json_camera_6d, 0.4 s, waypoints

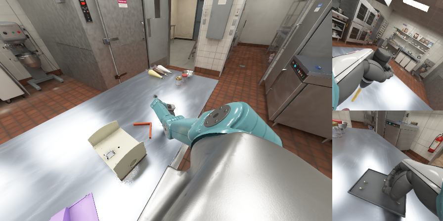R 24 -1 926, -8 33 94, 99 -11 13, 0, tips 18 41 106, 19 54 107, 6 45 64. L -661 310 89, -37 -40 84, 93 -22 31, 0, tips 15 -43 123, 21 -48 125, 5 -41 122. Base. Head -59 41. Camera 623, 0 -75 -66
{"right": {"position": [0.024, -0.001, 0.926], "rotation": [-0.145, -0.937, 0.318, 0.986, -0.110, 0.126], "gripper": 0.000, "thumb": [0.018, 0.041, 0.106], "index": [0.019, 0.054, 0.107], "middle": [0.006, 0.045, 0.064]}, "left": {"position": [-0.661, 0.310, 0.089], "rotation": [-0.057, -0.889, -0.454, 0.927, -0.216, 0.308], "gripper": 0.000, "thumb": [0.015, -0.043, 0.123], "index": [0.021, -0.048, 0.125], "middle": [0.005, -0.041, 0.122]}, "base": [0.000, 0.000, 0.000], "head": [-1.036, 0.719]}

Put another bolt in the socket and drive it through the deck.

{"right": {"position": [0.019, -0.034, 0.882], "rotation": [-0.188, -0.941, 0.283, 0.974, -0.141, 0.179], "gripper": 0.000, "thumb": [0.019, 0.042, 0.105], "index": [0.019, 0.052, 0.106], "middle": [0.006, 0.045, 0.064]}, "left": {"position": [-0.661, 0.309, 0.089], "rotation": [-0.059, -0.891, -0.450, 0.927, -0.216, 0.308], "gripper": 0.000, "thumb": [0.025, -0.073, 0.107], "index": [0.017, -0.014, 0.101], "middle": [0.006, -0.033, 0.116]}, "base": [0.000, 0.000, 0.000], "head": [-1.035, 0.719]}
